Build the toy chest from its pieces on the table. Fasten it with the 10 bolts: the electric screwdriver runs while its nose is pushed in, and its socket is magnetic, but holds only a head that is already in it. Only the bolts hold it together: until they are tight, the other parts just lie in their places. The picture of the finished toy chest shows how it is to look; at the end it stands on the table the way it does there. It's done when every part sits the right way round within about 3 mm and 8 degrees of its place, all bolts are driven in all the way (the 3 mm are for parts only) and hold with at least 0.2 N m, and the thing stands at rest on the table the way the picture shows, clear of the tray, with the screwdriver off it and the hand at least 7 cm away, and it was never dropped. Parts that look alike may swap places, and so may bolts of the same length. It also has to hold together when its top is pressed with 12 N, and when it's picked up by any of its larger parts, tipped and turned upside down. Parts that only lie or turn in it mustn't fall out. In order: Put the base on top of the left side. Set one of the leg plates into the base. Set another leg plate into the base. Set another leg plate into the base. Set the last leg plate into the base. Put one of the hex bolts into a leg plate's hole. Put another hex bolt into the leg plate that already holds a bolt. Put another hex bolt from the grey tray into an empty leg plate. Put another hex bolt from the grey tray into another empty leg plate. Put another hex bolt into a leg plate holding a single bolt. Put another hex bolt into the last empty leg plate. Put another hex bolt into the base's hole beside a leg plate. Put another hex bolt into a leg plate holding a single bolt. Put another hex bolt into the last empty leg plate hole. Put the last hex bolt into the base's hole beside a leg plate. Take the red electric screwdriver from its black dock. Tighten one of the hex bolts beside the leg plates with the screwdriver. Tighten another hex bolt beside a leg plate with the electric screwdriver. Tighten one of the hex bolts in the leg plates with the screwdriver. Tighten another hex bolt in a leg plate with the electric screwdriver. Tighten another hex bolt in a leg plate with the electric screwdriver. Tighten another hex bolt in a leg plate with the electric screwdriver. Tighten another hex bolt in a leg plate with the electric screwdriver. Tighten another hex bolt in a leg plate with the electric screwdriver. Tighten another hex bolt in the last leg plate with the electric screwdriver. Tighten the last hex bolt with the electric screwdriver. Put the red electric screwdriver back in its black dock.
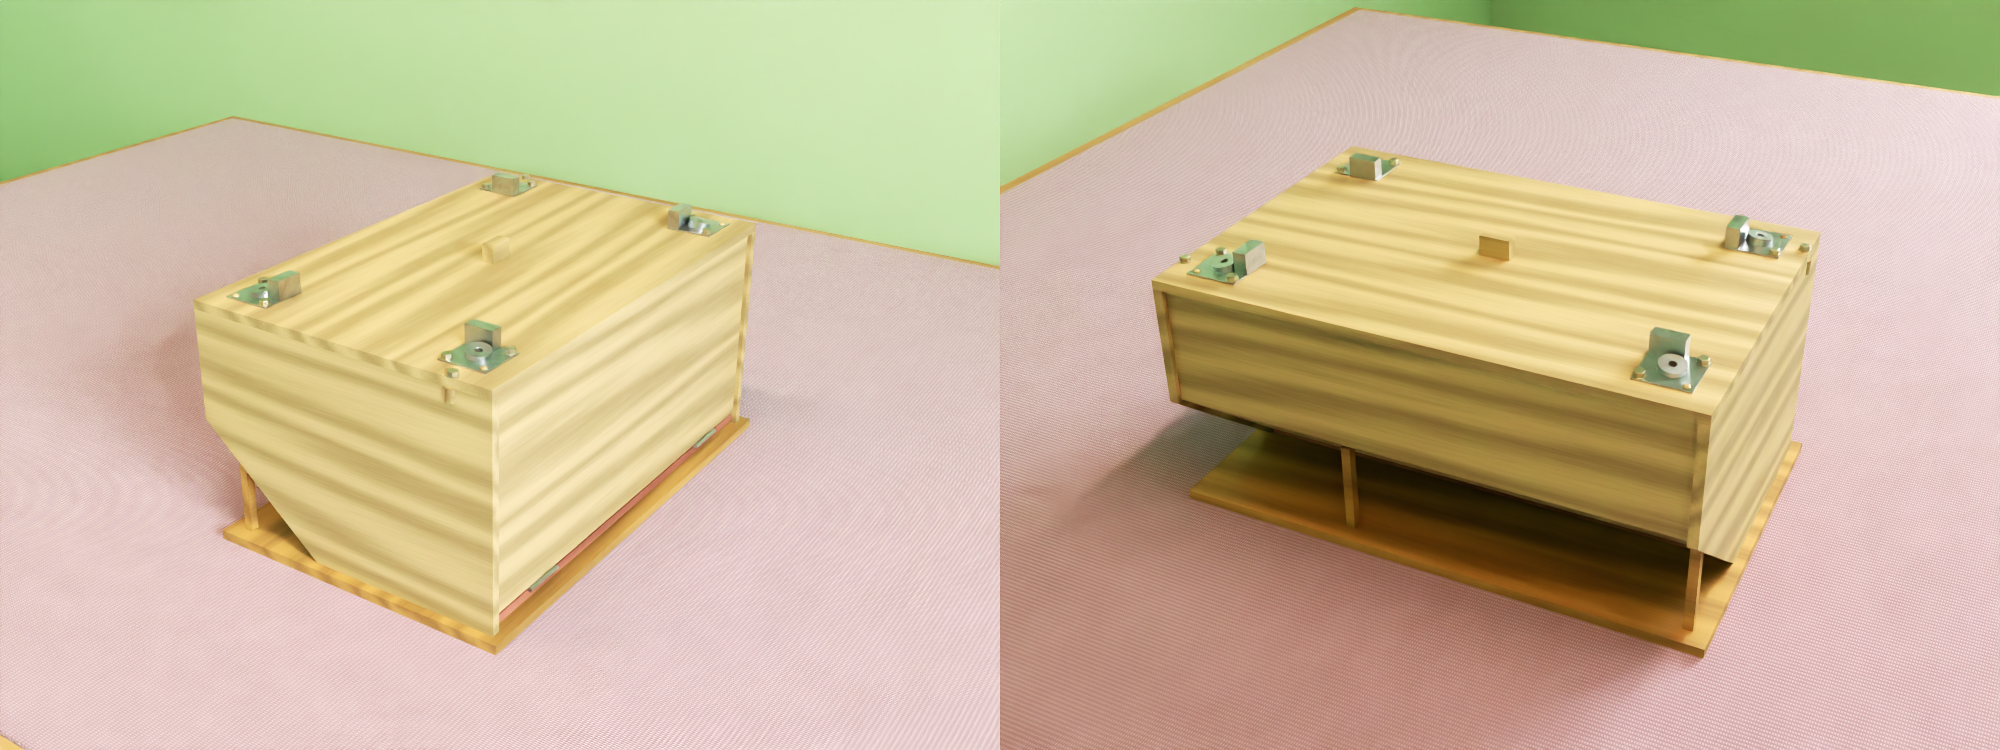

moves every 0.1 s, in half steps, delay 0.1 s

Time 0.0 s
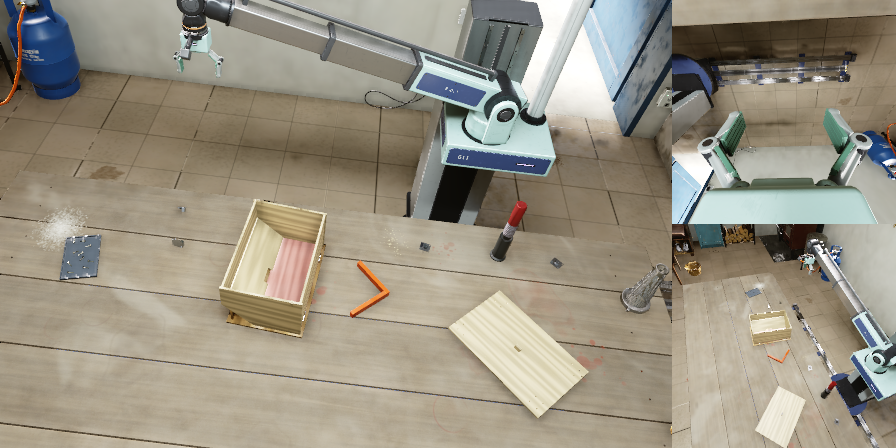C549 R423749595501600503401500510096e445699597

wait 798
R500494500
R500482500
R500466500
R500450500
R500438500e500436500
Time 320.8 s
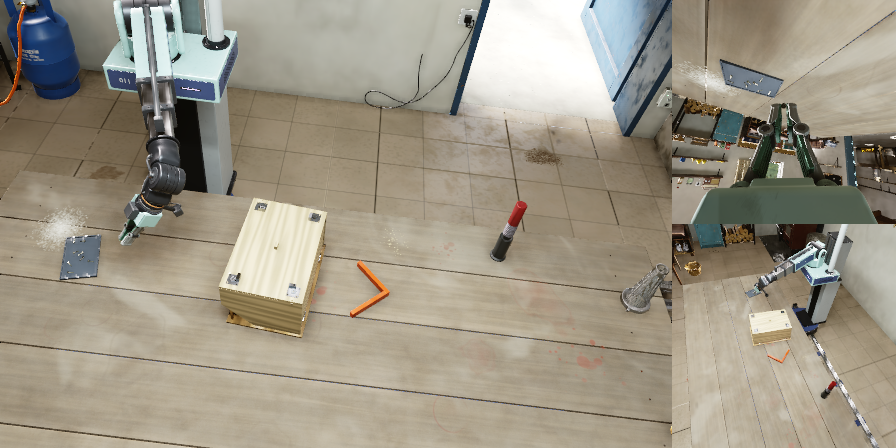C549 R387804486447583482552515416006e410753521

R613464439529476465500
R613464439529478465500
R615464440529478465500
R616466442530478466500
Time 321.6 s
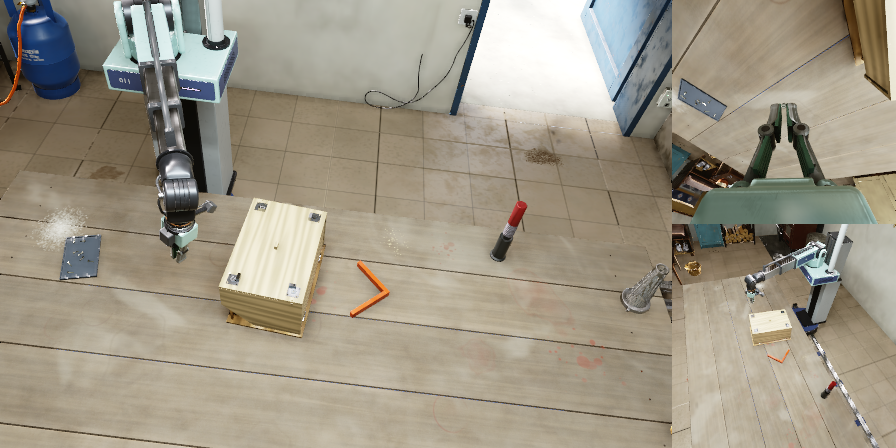C549 R428792465488599506579513440006e428734484

R620478441529478465500
R617482441529478465500
R611488445527480469500
R596496451520486476500
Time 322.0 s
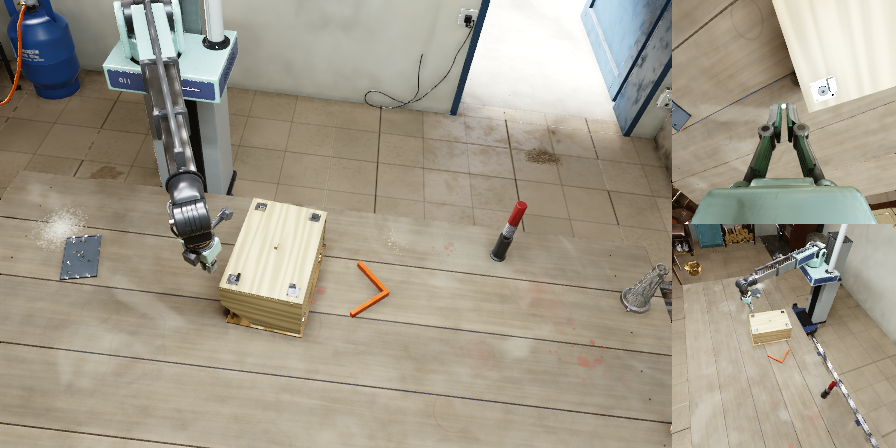C549 R448788455506597522588505453006e437732464

R574506462512490486500
R549518475507496493500
R528524487
R513524493
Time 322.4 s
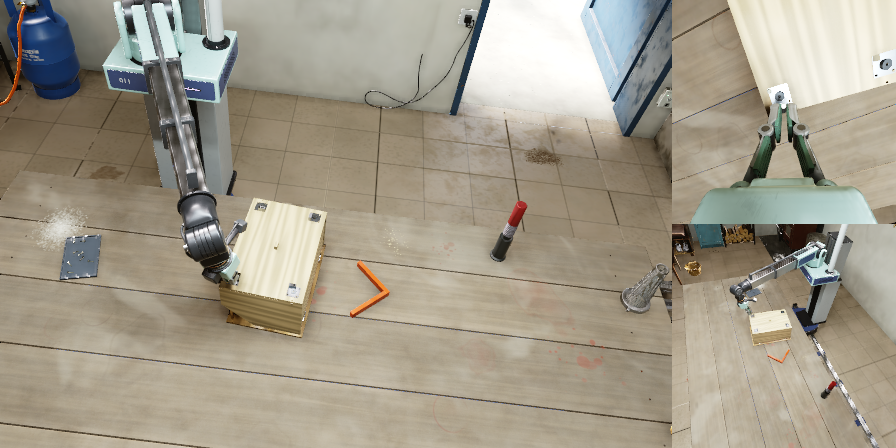C549 R458790450511595528590502456006e443734456

R503518498
R500512497
R499508498
R500504500
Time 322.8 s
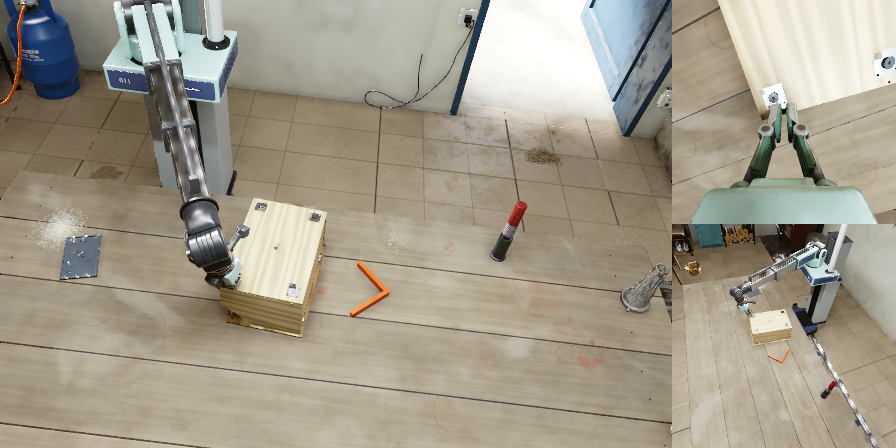C549 R459793449511595528590502456006e444737455

hold
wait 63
R500502500
R500504500
R500506500
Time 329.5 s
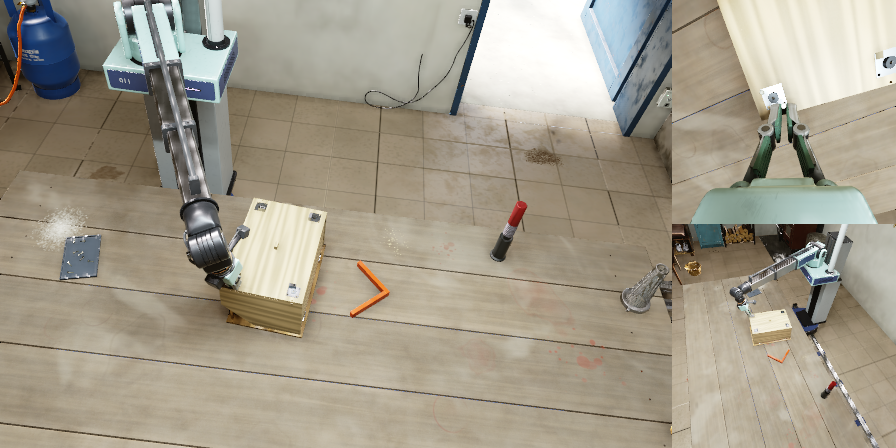C549 R459793449511595528590502456006e445738455

R500506500
hold
R503502500
R503502500
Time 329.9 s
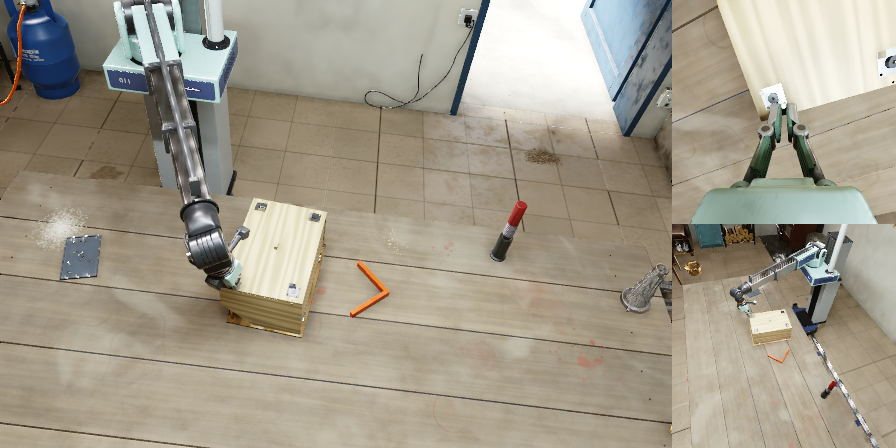C549 R459794449511595528590502456006e445738455

hold
R500502500
R499502498
R499504498
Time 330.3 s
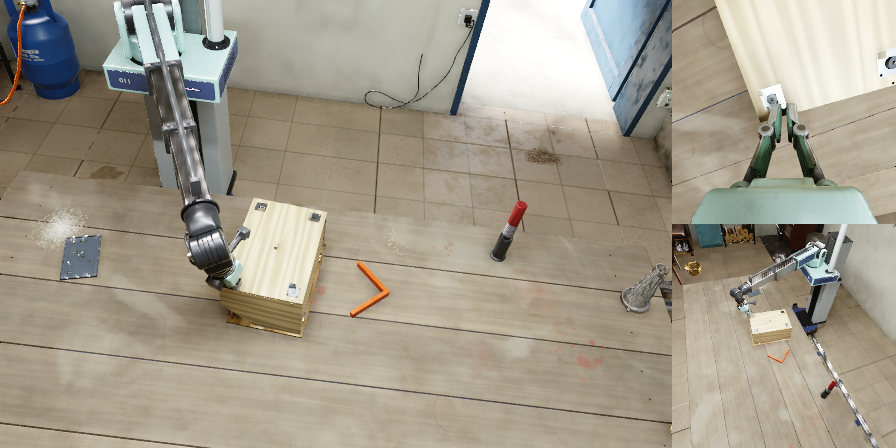C549 R459795449511595528590502456006e445739455

R500506500
R500506500
hold
R500502500
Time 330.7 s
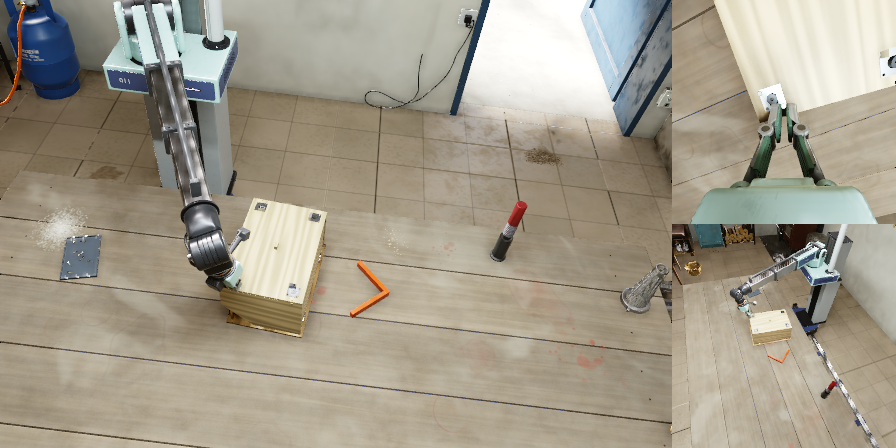C549 R459796449511595528590502456006e445739455

hold
hold
hold
hold
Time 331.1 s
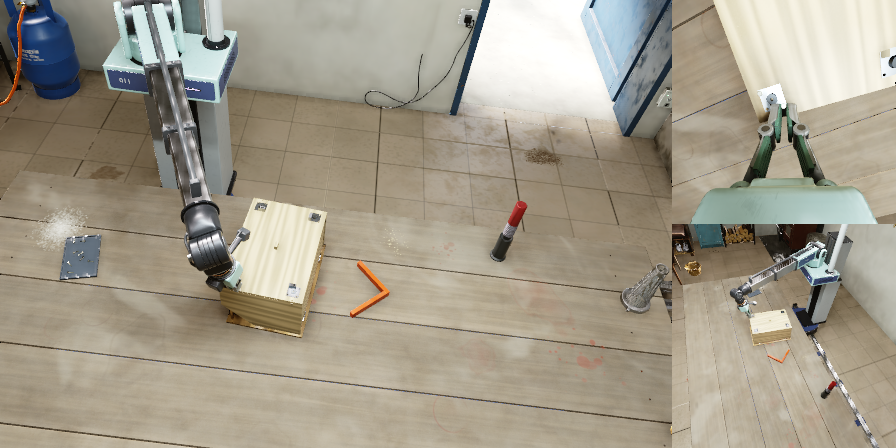C549 R459796449511595528590502456006e445739455

hold
hold
hold
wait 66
R500500500500500500515
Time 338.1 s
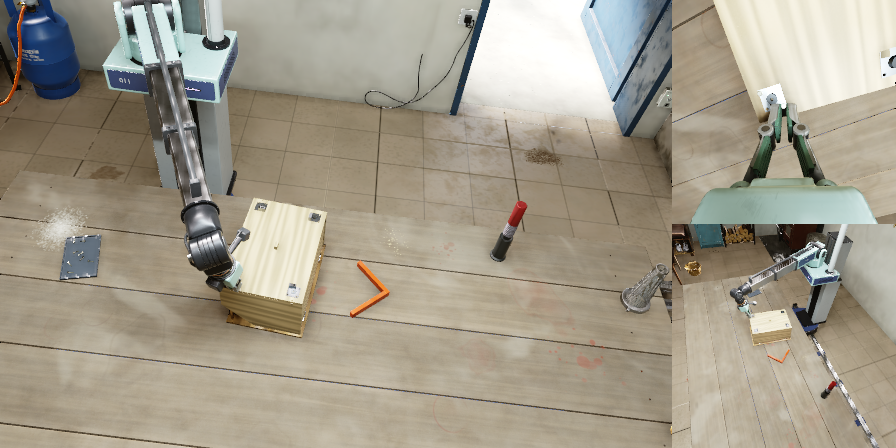C549 R459796449511595528590502456006e445739455

R500500500500500500509
hold
hold
hold
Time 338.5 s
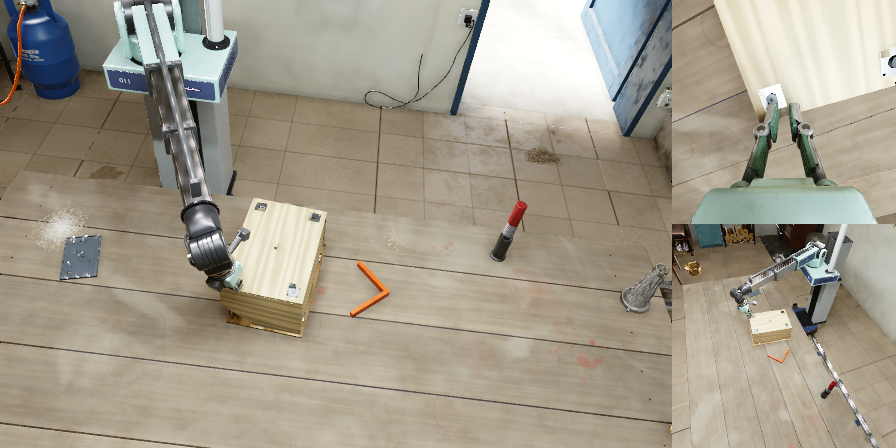C549 R459796449511595528590502456015e445739455

R497484502
R492468506498500501500
R462462520494506509500
R428472534490514517503
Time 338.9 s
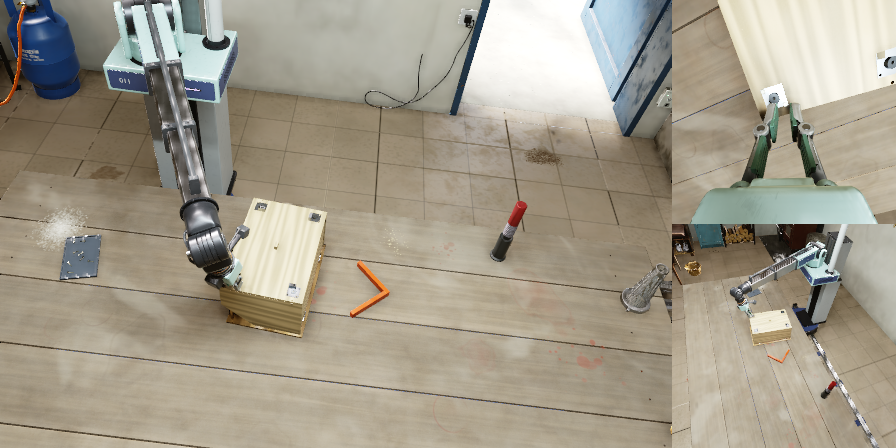C549 R458792450510596527590503456015e444736456

R396488547484522526500
R381500553479526532497
R376510557477528536500
R374516558476528539500
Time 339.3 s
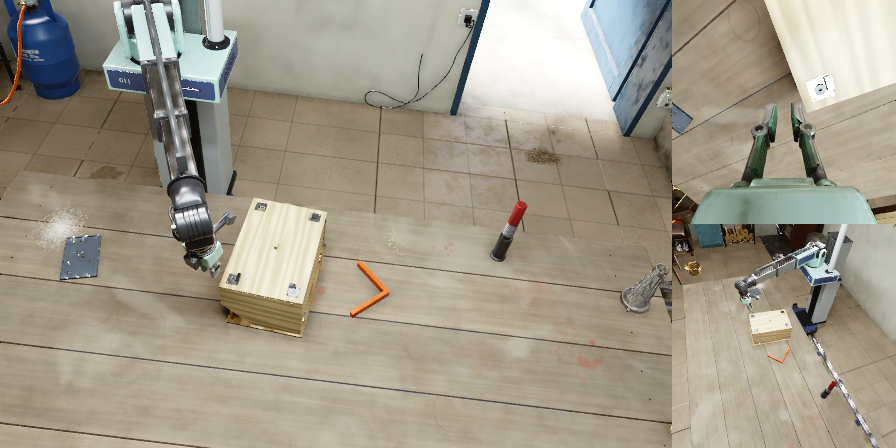C549 R442790458499598518583511445018e436733467

R375520560477530541500
R378522563477530541500
R379524562476530539500
R378526560476530539500
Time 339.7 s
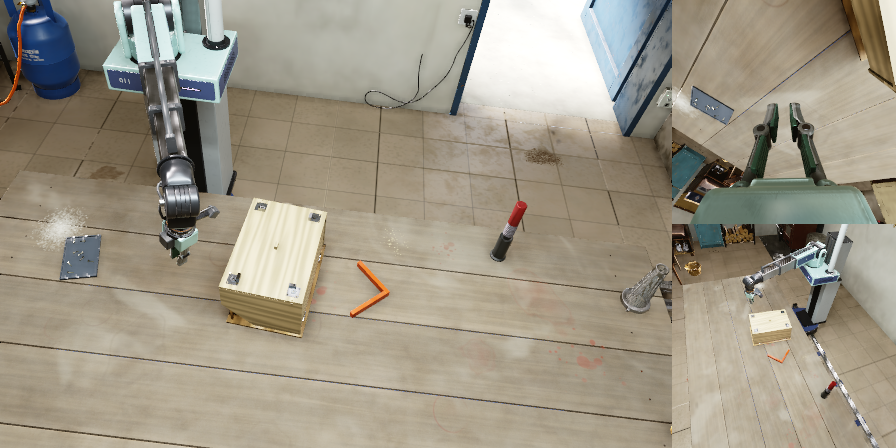C549 R421793468479598507568520430011e427735484

R377528558475530540500
R378530560476530542500
R379532562477530541500
R379534564477530541500
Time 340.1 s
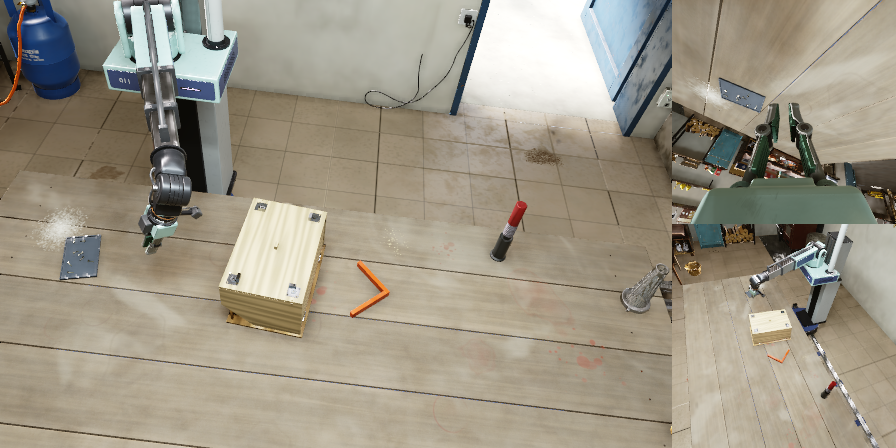C549 R400798479457590499550522416012e419742500

R381534560476530539500
R381534558476530539500
R383538557476530539500
R383542557477530541500
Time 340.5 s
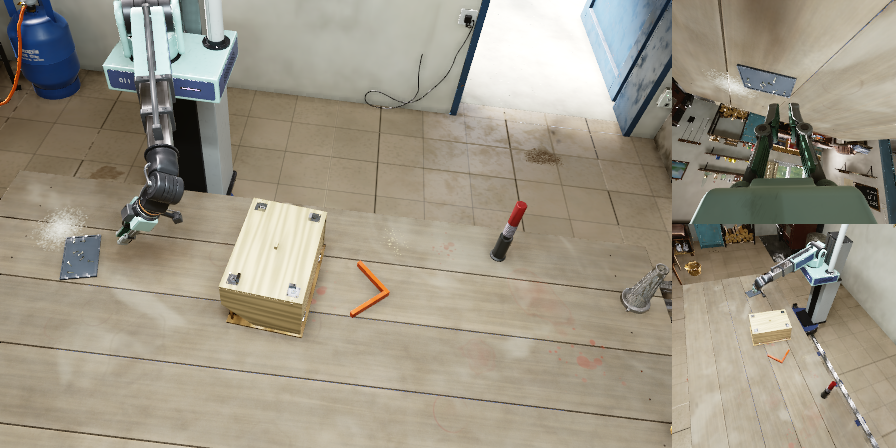C549 R378804490436576497526519405012e409755514

R387548559477530541500
R389552562477530541500
R395560560476530539500
R400566557476530539500
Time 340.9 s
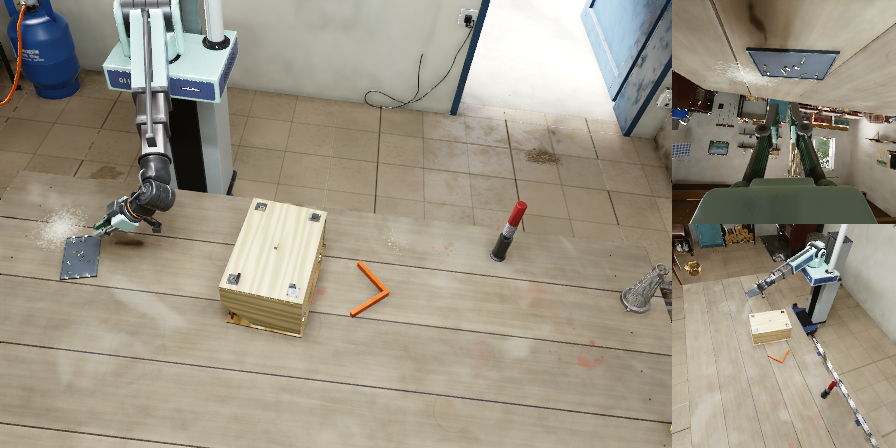C549 R361811500421561500508511401012e403766521

R415570546479524532500
R432570536486518525500
R457562523493512515500
R477552512497506507500
